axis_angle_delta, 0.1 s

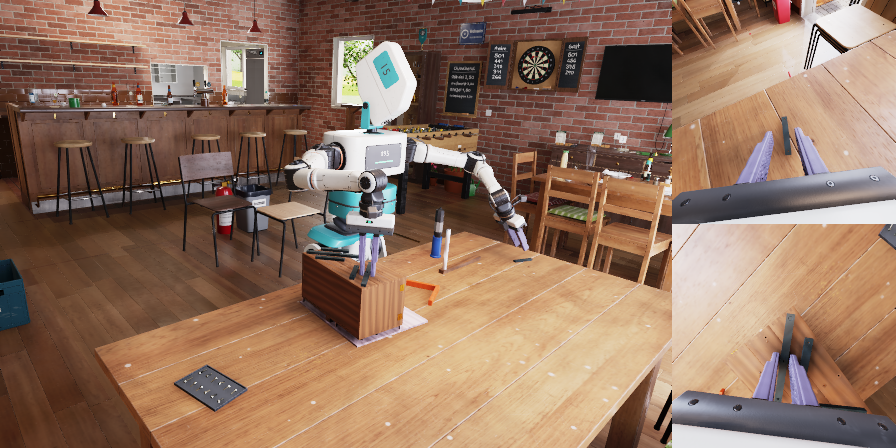R 539 -462 947, 0 0 -100, -79 -61 0, 19. L 535 449 833, 19 54 -82, 94 -33 0, 40. Base. Camera 1383 -1339 1457, -71 64 -30, 66 75 4

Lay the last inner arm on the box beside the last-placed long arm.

right position: 0.0 0.0 0.1; gripper: 2.8
base: 0.0 0.0 0.0
